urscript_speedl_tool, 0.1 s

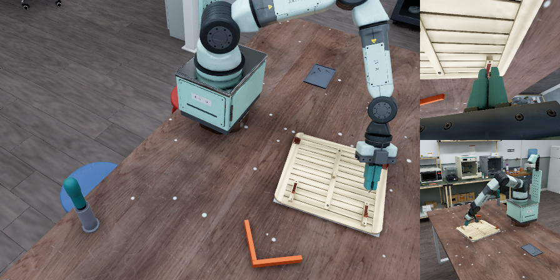R 462 822 590, -3 86 -51, 100 -2 -8, 6. Camera 903, 0 73 68, 100 0 0

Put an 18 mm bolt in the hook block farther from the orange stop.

speedl(in_tool([0.019, -0.008, 0.084, -0.10, -0.09, -0.01]), a=5)
rq_move(245)
